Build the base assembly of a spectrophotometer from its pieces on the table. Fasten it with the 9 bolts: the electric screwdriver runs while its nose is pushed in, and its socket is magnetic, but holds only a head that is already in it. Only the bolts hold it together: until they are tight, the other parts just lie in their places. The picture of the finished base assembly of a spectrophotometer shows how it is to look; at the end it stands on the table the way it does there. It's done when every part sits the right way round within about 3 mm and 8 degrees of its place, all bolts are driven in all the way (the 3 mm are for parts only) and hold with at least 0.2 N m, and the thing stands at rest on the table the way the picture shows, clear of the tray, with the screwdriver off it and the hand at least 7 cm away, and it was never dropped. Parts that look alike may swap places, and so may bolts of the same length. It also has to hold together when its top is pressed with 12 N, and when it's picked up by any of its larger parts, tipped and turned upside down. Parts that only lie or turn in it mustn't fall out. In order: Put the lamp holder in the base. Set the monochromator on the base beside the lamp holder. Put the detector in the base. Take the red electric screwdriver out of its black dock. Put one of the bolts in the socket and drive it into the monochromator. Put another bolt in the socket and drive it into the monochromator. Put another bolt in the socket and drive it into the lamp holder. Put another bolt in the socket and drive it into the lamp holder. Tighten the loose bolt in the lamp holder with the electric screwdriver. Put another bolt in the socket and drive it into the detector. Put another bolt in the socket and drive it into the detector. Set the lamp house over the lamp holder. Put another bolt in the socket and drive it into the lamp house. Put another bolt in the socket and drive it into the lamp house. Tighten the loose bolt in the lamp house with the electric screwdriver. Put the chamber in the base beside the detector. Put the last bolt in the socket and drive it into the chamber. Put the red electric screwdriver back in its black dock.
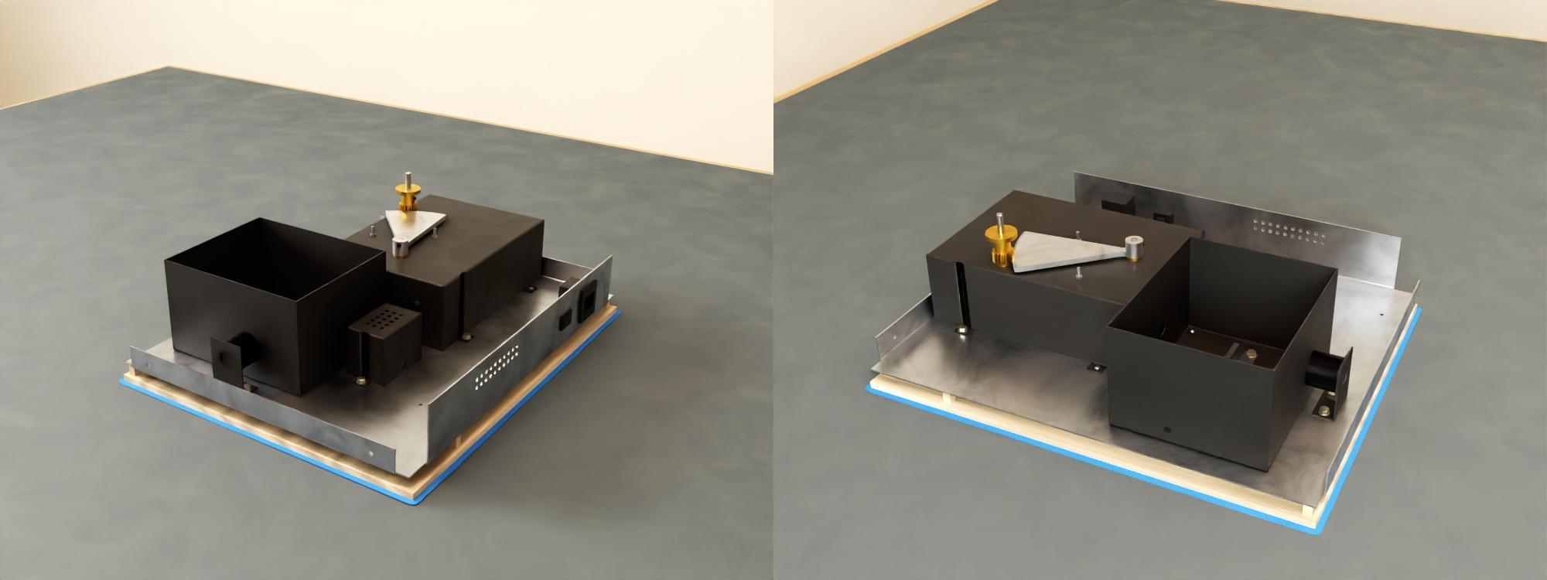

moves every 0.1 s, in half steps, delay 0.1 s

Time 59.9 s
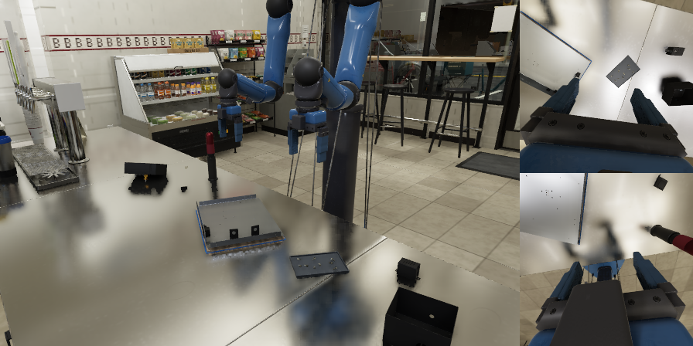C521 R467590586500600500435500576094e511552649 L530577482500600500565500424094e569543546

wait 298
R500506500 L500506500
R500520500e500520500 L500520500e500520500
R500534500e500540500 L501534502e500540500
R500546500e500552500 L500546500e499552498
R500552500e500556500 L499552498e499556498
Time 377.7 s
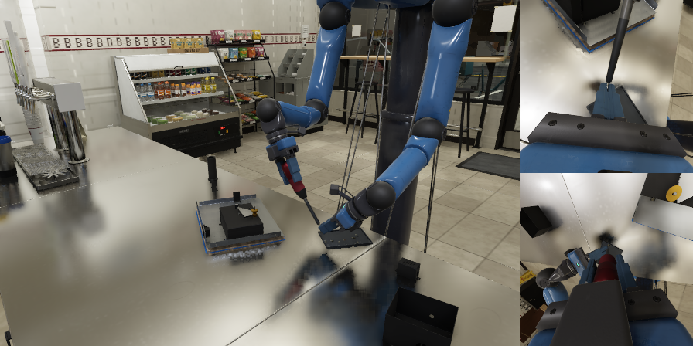C521 R521601494530589467446545571036e549563577 L543638487443568546555490583002e629569513

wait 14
R501500502
hold
R502500499
R502498499
R503498500
hold
R504498502
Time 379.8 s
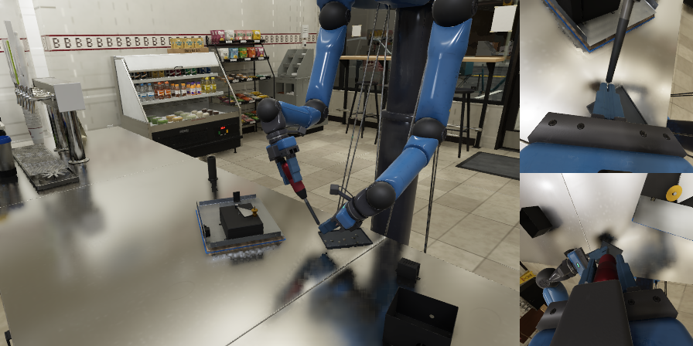C521 R522601494530589467446545572036e550563578 L543638487443568546555490583002e629569513

R502500503
R500500503
R498500501
R497500500
R499500498
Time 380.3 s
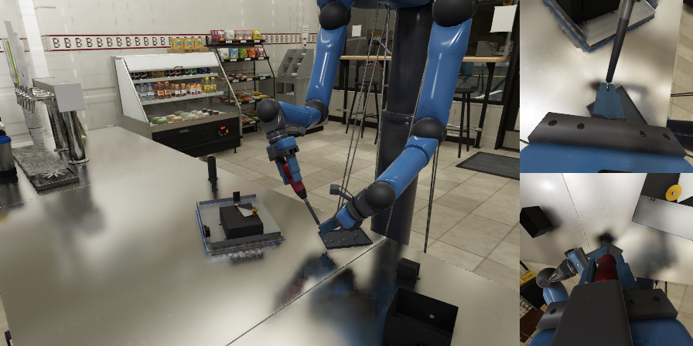C521 R521601494530589467446545571036e550563578 L543638487443568546555490583002e629569513

hold
R502498499
R503498500
R503500500
R503502500498498501500
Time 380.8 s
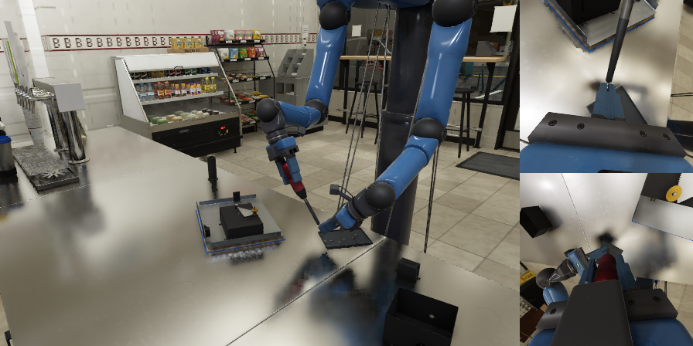C521 R521601494530589467446545572036e549563577 L543638487443568546555490583002e629569513

R504502499491482504500
R504500499482464509500
R504500499476456511500
R504500499476452511500
R504500499476452511500
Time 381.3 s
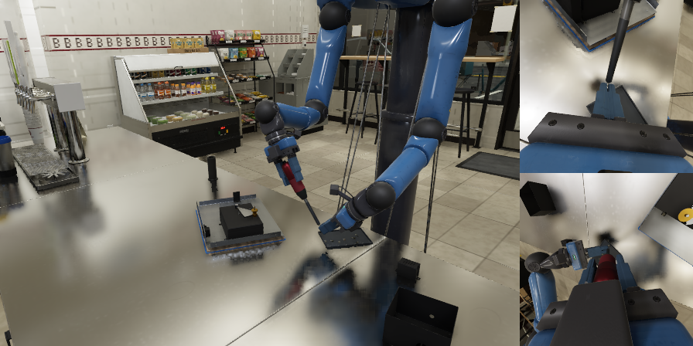C521 R522601494534586463427549547036e549563579 L543638487443569546555490583002e629569513

R504498499476454511500
R504498499476454511500
R504498499476454511500
R503498500476454511500
R504498502476452511500
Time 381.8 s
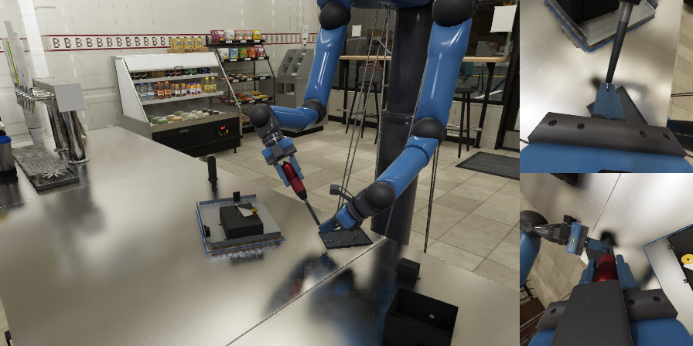C521 R523601494544581460412547498036e548563579 L543638487443569546555490583001e629569513

R504498502476452511500
R504498502478458511500
R501498502494488505500
R500500500512520496500
R499500498518530494500
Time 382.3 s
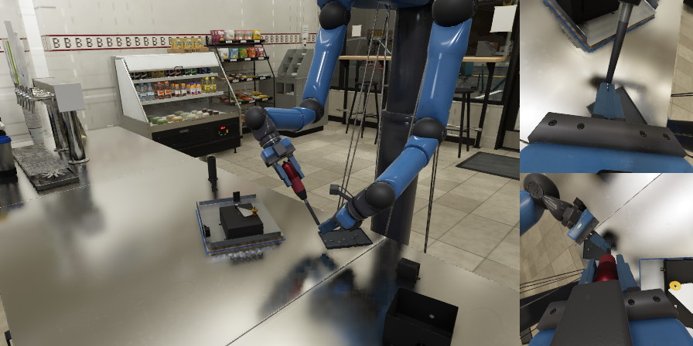C521 R523601494549578461414539467036e546562577 L543638487443568546555490583001e629569513

R500500500514524495500
R500500500504508499500
R501498502497494502500
R501498502497492502500
hold
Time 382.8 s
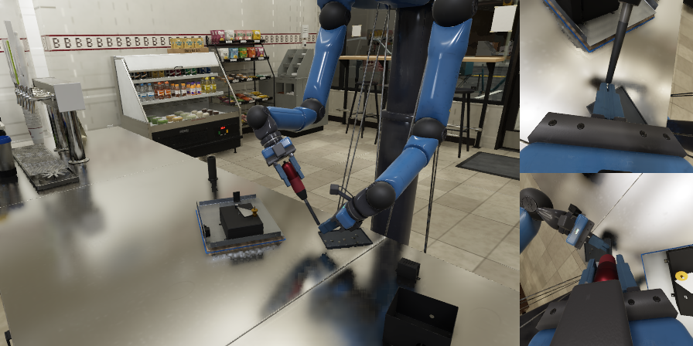C521 R523601494547579461412542478036e546562578 L543638487443568546555490583002e629569513

hold
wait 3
R498496501
R497496502502504499500
R497496502508516497500
R497496500516528495500
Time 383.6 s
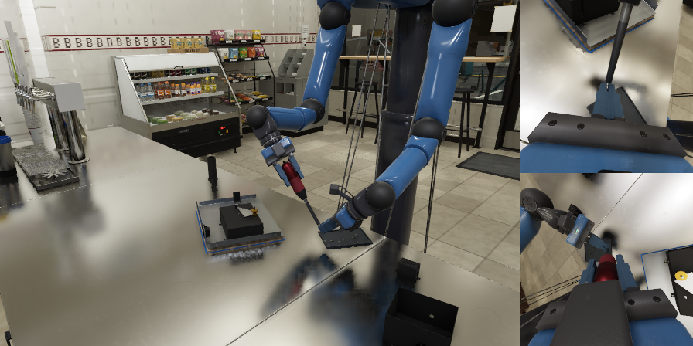C521 R523601494547579460412543481036e546562578 L543638487443568546555490583002e629569513

R497498500520534493500
R498498501518532494500
R498500501510518497500
R500500500
hold
